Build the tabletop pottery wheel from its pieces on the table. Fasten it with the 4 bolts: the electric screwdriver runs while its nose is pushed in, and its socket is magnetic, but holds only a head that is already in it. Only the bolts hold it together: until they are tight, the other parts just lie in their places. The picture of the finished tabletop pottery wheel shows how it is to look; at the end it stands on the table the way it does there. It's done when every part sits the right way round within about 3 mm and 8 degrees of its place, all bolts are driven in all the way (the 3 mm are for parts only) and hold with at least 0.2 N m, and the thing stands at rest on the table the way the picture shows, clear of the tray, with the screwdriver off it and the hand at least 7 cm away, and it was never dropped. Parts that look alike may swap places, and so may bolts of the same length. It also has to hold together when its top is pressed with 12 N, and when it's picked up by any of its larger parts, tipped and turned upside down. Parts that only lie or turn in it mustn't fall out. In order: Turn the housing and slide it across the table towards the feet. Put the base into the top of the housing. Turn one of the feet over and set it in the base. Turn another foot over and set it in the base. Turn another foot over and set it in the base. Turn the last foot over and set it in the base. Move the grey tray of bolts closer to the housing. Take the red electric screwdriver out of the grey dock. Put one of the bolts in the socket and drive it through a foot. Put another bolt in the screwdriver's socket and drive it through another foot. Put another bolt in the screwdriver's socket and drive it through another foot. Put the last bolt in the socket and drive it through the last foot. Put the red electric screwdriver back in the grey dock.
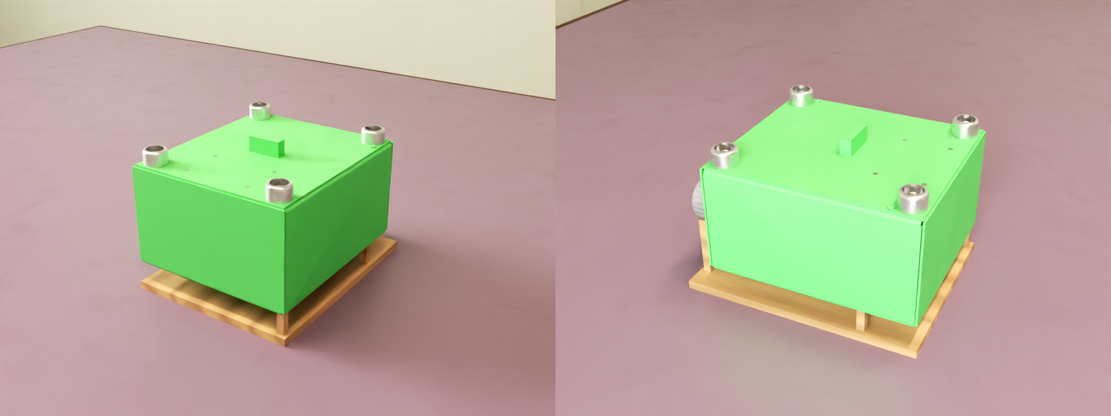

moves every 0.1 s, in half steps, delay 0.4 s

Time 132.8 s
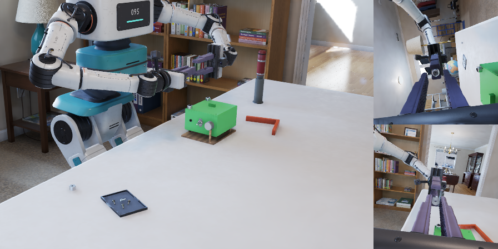C519 R503588665551502586586504449017e399576588 L506588671450497414498600498034e528567799

hold
hold
hold
hold
hold
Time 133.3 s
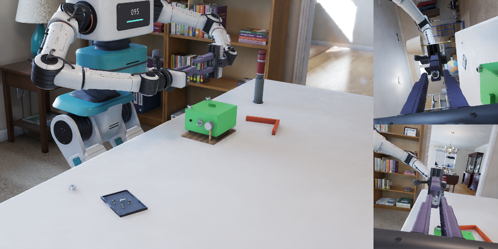C519 R504588666551502586586504449017e399576588 L506588671450498414498600498034e528567799

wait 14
L500500500500500500494
L499500496
L497500491
L496500487
L493498484
L493498484
L496498487
L496498490
hold
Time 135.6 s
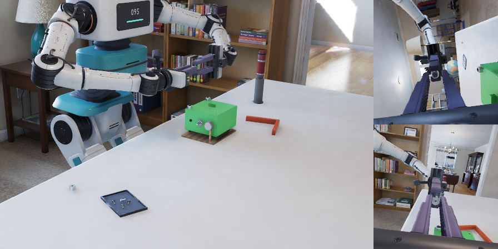C519 R504588666551502586586504449017e399576588 L505588670450497414498600498028e528567798

hold
L500500500500500500472
hold
hold
